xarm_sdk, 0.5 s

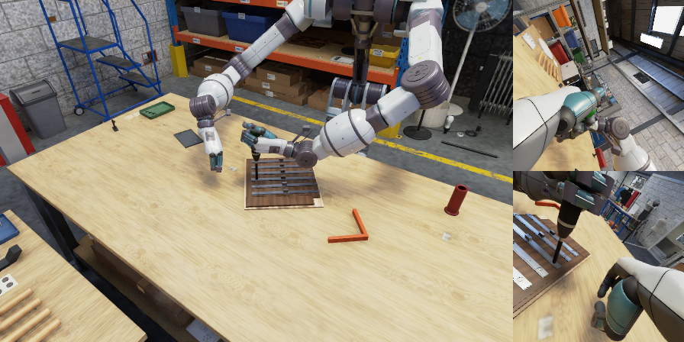R 734 -345 61, 1 0 -100, 77 64 1, 0, tips 24 43 133, 27 74 136, 8 54 93. L 645 -250 227, -34 -91 22, -94 34 -5, 0, tips 85 -117 98, 31 -59 103, 7 -54 94. Base. Camera 1591 313 844, -70 -39 -60, -47 88 -3
right.set_servo_cartesian([733.8, -345.4, 61.1, 179.6, 0.2, 130.0])
right.set_gripper_position(3)
right.move_thumb(24.0, 43.1, 133.1)
right.move_index(26.9, 73.6, 135.7)
right.move_middle(8.3, 54.1, 93.0)
left.set_servo_cartesian([644.5, -250.1, 227.0, -12.5, -77.2, 82.1])
left.set_gripper_position(0)
left.move_thumb(85.3, -116.7, 97.9)
left.move_index(31.3, -59.3, 102.8)
left.move_middle(6.7, -54.0, 94.3)
base.move(0.0, 0.0, 0.0)

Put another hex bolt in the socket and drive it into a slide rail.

right.set_servo_cartesian([733.9, -345.3, 60.8, 179.6, 0.2, 130.1])
right.move_thumb(24.1, 43.2, 133.4)
right.move_index(26.9, 73.0, 135.2)
right.move_middle(8.5, 54.7, 92.4)
left.set_servo_cartesian([644.8, -249.4, 222.9, -11.3, -77.1, 81.0])
left.move_thumb(82.6, -117.8, 98.4)
left.move_index(31.4, -58.7, 99.9)
left.move_middle(6.7, -54.9, 90.4)
base.move(-0.1, 0.0, 0.0)
